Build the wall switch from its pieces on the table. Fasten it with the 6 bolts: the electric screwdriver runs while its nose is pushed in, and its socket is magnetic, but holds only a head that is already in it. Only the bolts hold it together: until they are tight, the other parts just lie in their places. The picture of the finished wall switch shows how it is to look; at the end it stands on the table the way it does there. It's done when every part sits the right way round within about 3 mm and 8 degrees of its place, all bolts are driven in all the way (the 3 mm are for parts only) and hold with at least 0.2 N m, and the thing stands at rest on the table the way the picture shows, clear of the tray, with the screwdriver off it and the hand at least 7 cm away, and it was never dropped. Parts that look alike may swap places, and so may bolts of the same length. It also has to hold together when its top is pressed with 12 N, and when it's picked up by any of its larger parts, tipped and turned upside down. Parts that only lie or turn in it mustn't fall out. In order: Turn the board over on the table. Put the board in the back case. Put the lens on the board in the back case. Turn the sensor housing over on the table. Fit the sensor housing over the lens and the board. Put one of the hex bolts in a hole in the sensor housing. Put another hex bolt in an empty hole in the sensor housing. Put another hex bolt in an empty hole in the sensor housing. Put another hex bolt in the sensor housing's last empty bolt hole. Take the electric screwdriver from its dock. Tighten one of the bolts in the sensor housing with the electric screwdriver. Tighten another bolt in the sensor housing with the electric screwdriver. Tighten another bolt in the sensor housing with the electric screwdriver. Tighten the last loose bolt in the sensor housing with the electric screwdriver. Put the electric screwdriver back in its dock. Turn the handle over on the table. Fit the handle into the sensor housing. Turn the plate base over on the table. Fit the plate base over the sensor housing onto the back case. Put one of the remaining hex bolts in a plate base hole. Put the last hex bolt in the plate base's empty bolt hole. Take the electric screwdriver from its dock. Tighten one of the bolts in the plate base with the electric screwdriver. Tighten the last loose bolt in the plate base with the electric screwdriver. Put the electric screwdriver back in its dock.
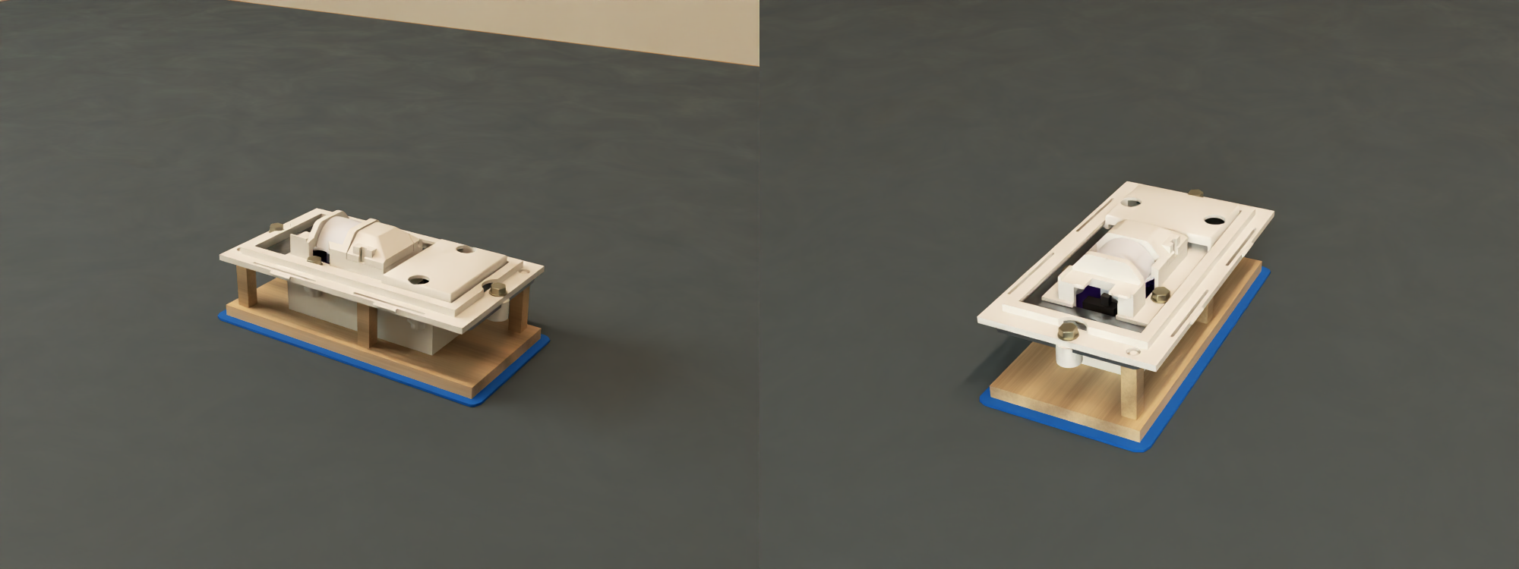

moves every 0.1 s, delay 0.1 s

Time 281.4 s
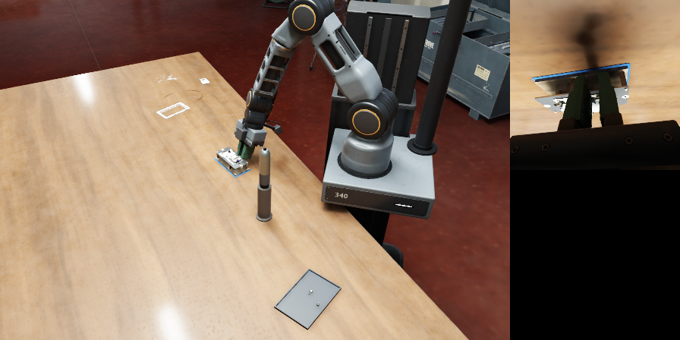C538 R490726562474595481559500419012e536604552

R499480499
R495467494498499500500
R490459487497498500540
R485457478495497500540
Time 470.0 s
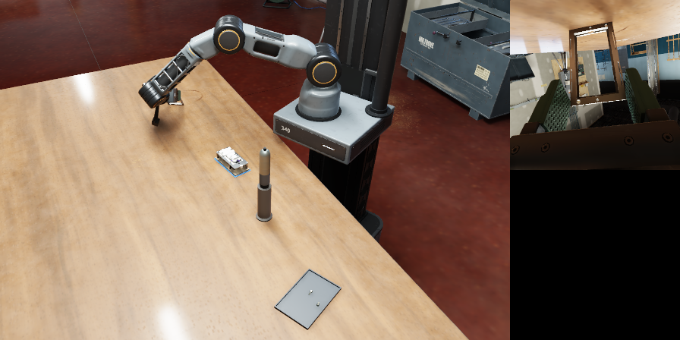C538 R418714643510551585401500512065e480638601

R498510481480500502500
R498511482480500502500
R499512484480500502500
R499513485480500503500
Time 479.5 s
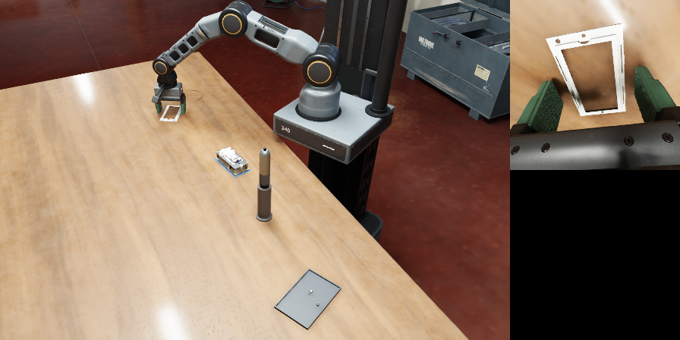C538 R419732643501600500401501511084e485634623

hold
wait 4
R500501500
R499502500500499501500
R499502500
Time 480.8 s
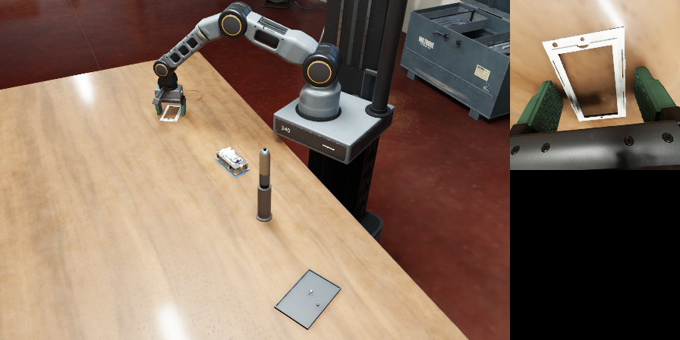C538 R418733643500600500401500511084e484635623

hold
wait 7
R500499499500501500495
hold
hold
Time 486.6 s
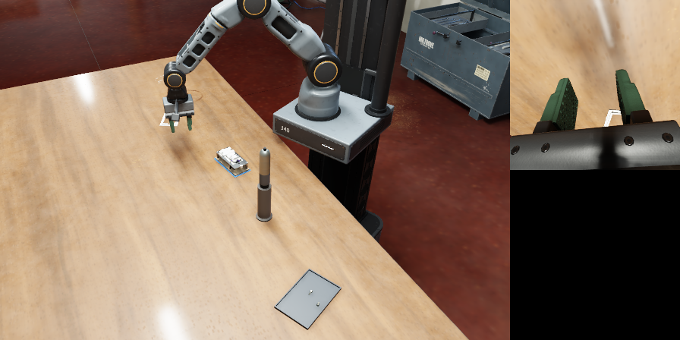C538 R436715587500600500403500476046e499608595

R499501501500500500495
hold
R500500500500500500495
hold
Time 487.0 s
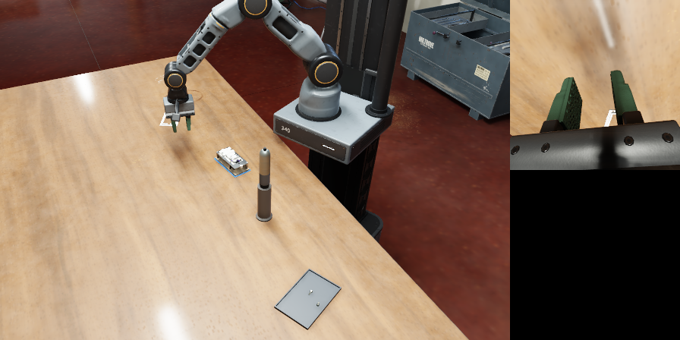C538 R437715587500600500403500476036e499608595

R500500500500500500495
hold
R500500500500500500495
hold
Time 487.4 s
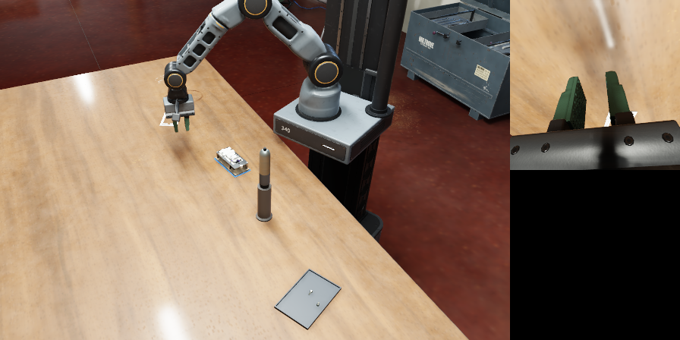C538 R437715587500600500403500476026e499608595

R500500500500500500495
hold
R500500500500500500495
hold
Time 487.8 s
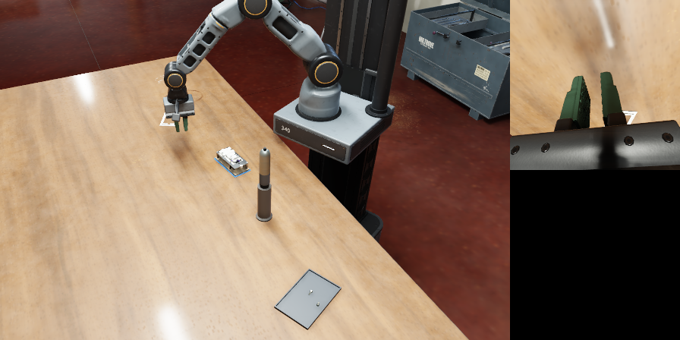C538 R437715587500600500403500476016e499608595

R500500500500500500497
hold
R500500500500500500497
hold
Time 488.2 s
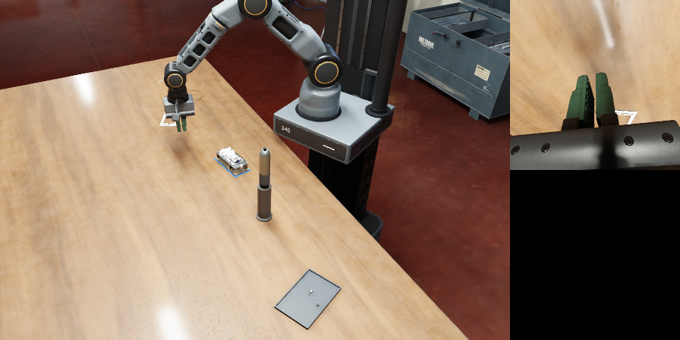C538 R437715587500600500403500476007e499609595

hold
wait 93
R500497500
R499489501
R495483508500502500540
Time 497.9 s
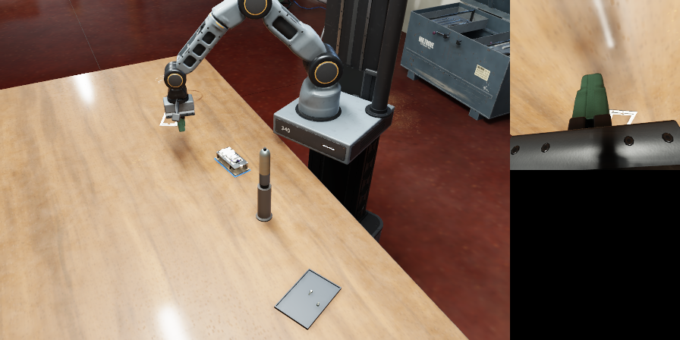C538 R437715587500600500403500476000e499608595

R485487523500505500540
R478496538500508499540
R476504545500509499540
R477507548500509500540
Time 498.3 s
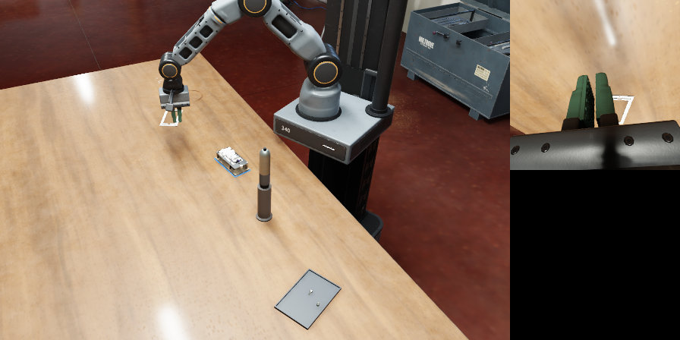C538 R431710596500600500402500482011e498609599

R480509549500509500540
R483509549500509500540
R486508550501509500540
R490508548501508500537
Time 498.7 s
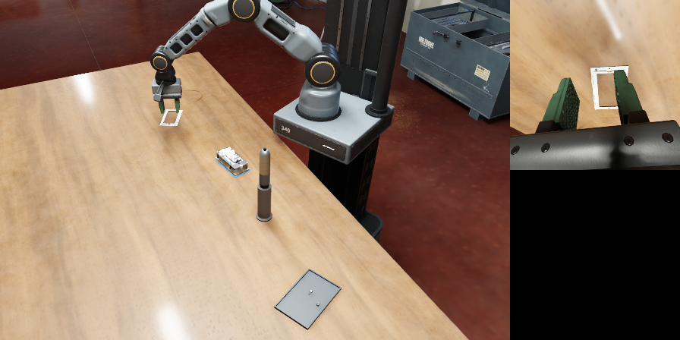C538 R423714617501600499400501496047e492617609

R494511542501507501500
R497513533500506501500
R498515518
R499513506
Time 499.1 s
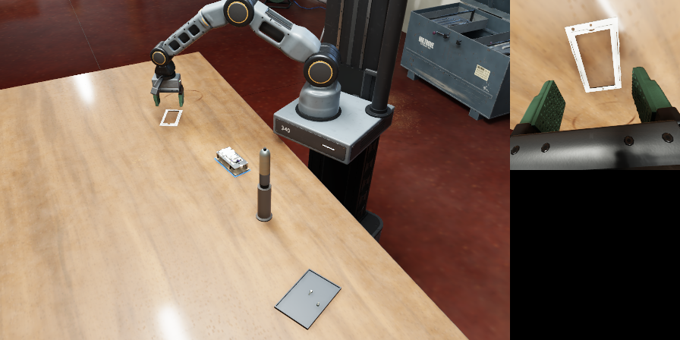C538 R420718634501600500400501506083e489623618

R499508500
hold
hold
R500500499
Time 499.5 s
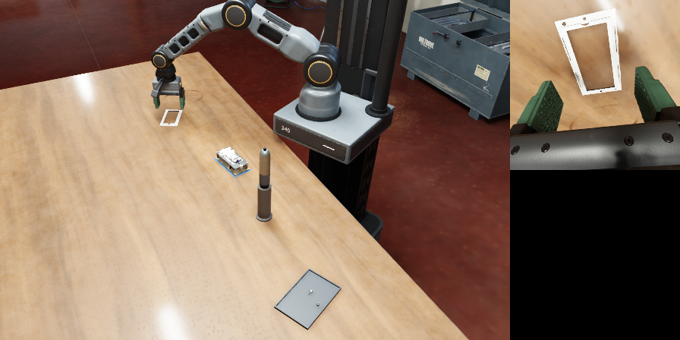C538 R419722636500600500400500507084e488626619

hold
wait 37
R500501500
R500507499
R499514498500499500500
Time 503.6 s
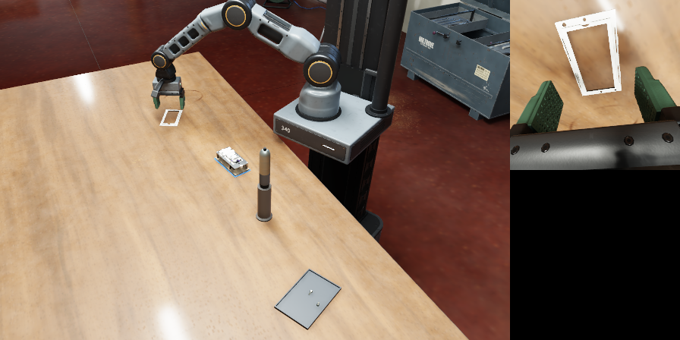C538 R419722636500600500400500507084e488626619

R499519498
R499520498
R500518499
R500514499
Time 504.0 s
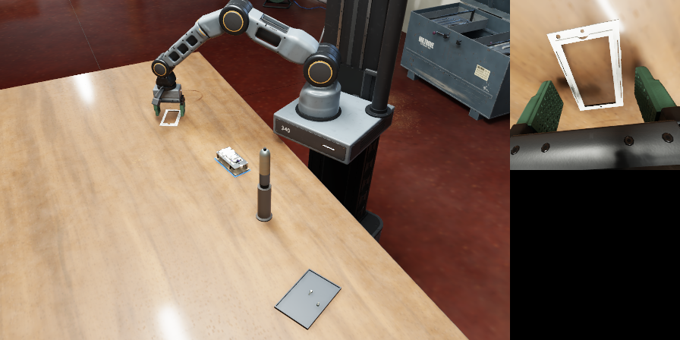C538 R419730635501600500400501506084e485630619

hold
R500502500
hold
hold
hold
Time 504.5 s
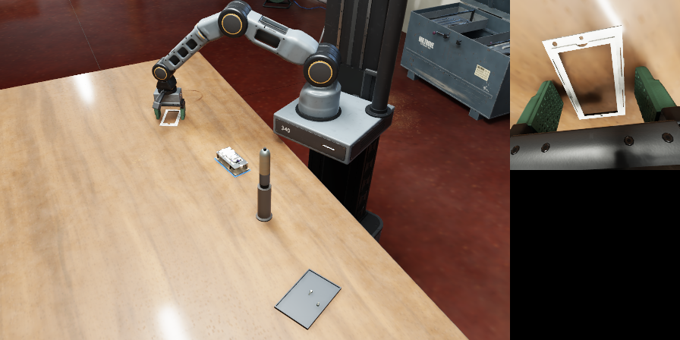C538 R419733635500600500400500506084e484632619

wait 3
R500501499501499500500
hold
R501502499
R501502500
R500502500
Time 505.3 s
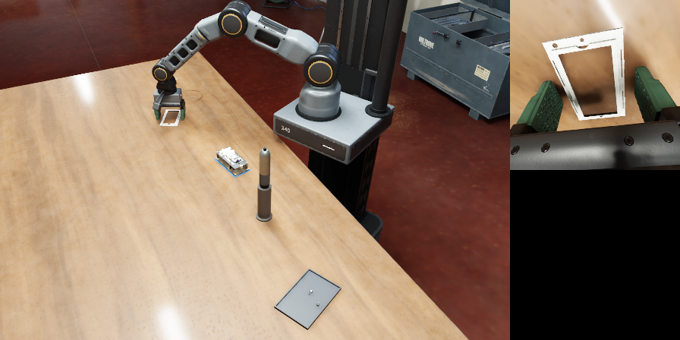C538 R419733635500600501400500505084e484632619

R500503500
R500500500
hold
hold
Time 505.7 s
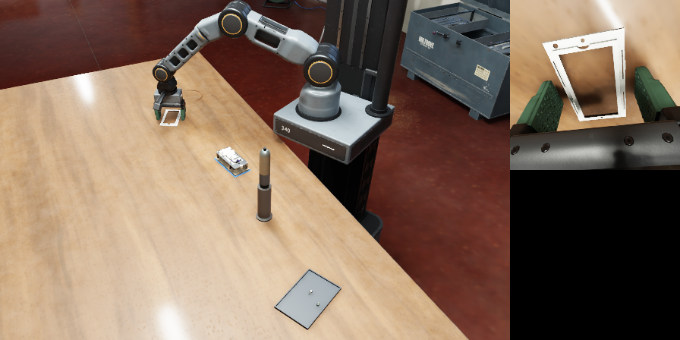C538 R419733635500600500400500505084e484632619

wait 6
R500499500499500500495
hold
hold
hold
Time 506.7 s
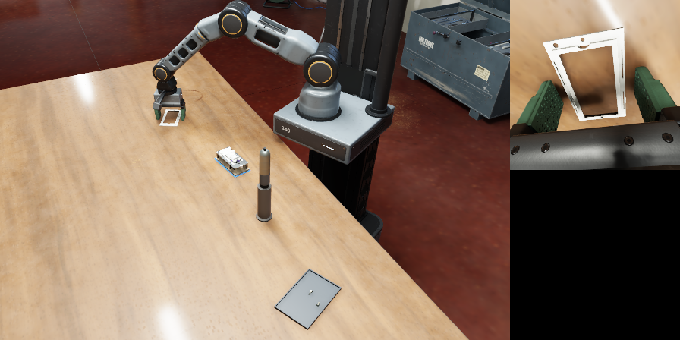C538 R419733635500600500400500505084e484632619

hold
R500500500500501500495
hold
R500500500500500500495
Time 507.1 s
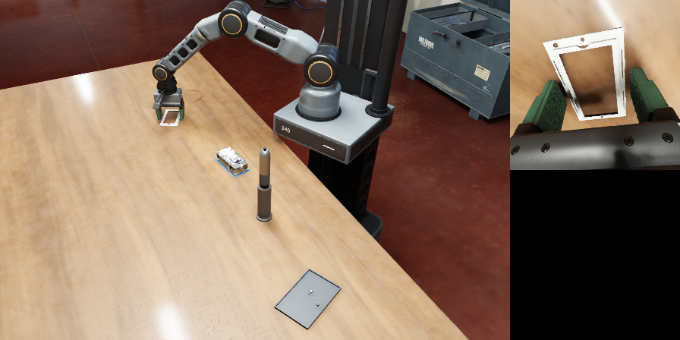C538 R419733635500600500400500506074e484632619

hold
R500500500500500500495
hold
R500500500500500500495
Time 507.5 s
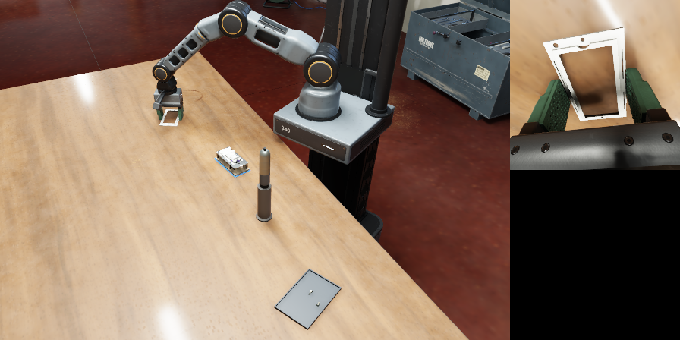C538 R419733635500600500400500506066e484632619

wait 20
R500499500
R500490499
R500479497
R501471487500498500500
R502472474500495500500
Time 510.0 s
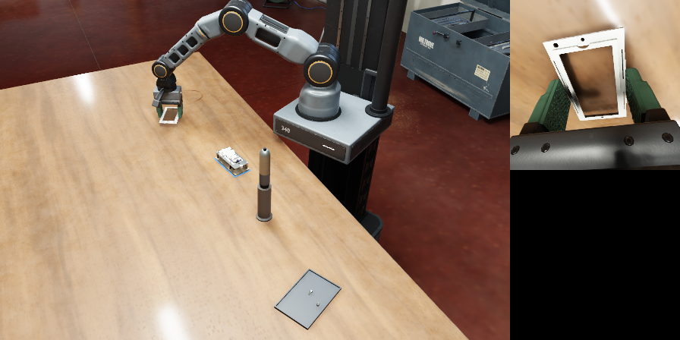C538 R419729634500600500400500506066e485629618

R506479459500493500500
R511488449500492500500
R516492445500491499500
R518493446500490499500
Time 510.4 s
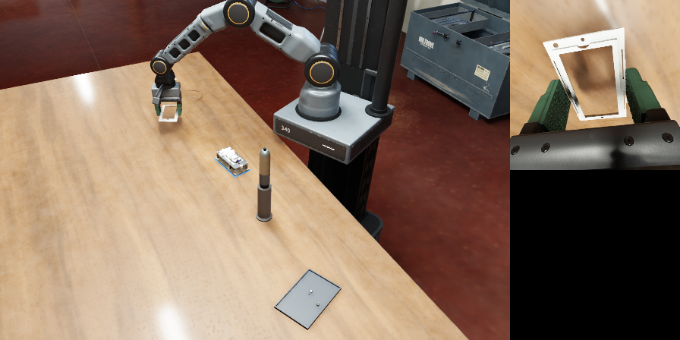C538 R421720619500600500400500497066e489620610

R521492448500490500500
R524492447500490500500
R529492449499490500500
R532494452499490500500
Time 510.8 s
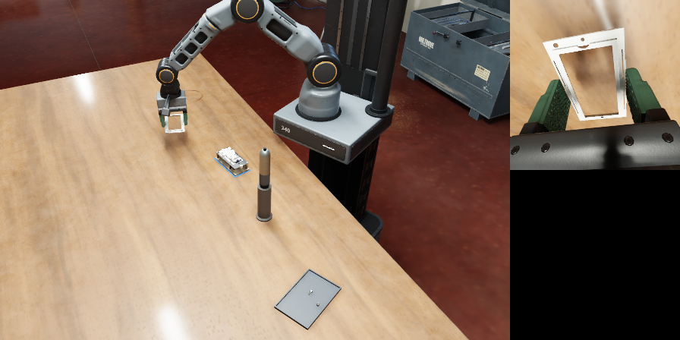C538 R432716593500600501402500480066e497610596

R534494456500491499500
R537495459500490499500
R540496462499490500500
R543497465499490500500
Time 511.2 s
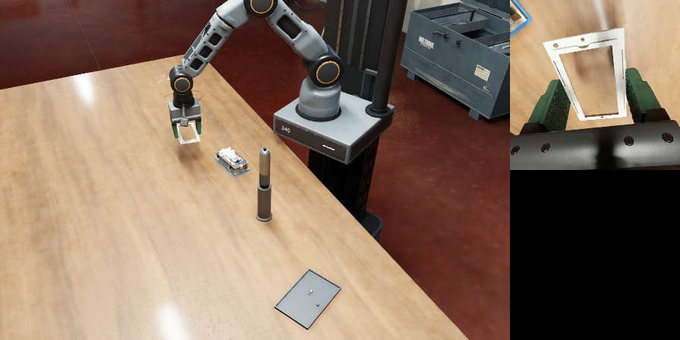C538 R445714577500600501405500468066e503605590

R546496467500489499500
R548496470500489499500
R550495474500489499500
R551497478500489500500
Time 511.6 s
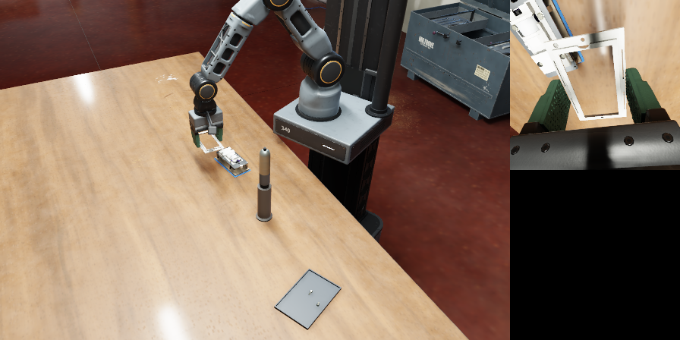C538 R466712561500600500412500452066e517597584

R544504484500491500500
R534512490499493499500
R519517495499496499495
R507518499
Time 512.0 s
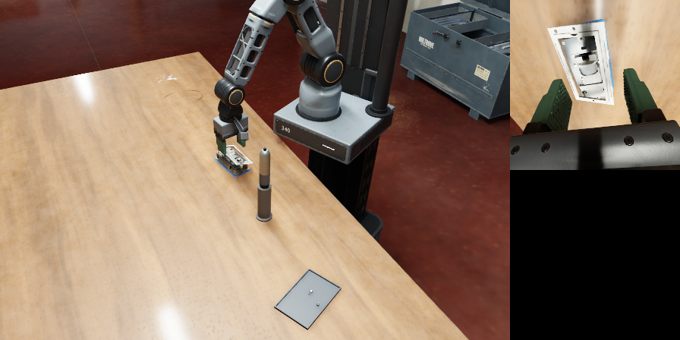C538 R482714555500600500419500442061e523595582

R498496501
hold
hold
R500502499501500500495
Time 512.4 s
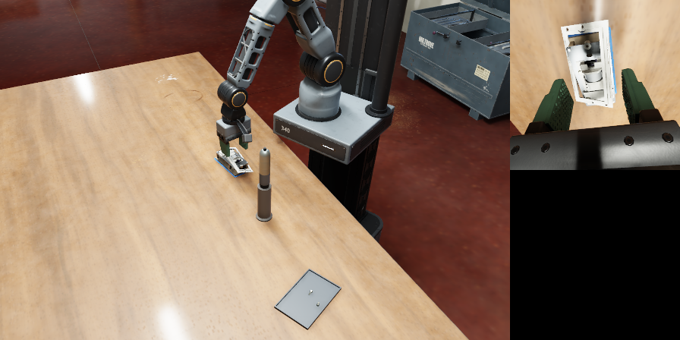C538 R483715555500600500419500441056e523595581

hold
R500500500500500500495
hold
R500500500500500500495
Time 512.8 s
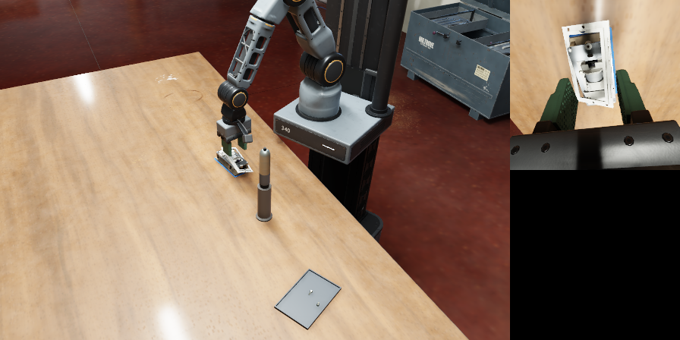C538 R483715555500600500419500441046e522595581

hold
R500500500500500500495
hold
R500500501500500500495
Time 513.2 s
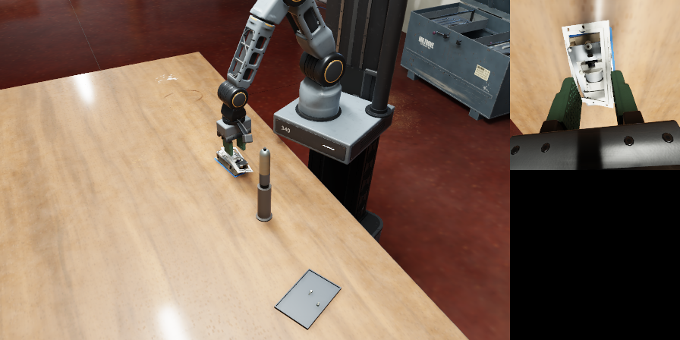C538 R483715555500600500419500441036e522595581

hold
R500500500500500500495
hold
R500500500500500500495
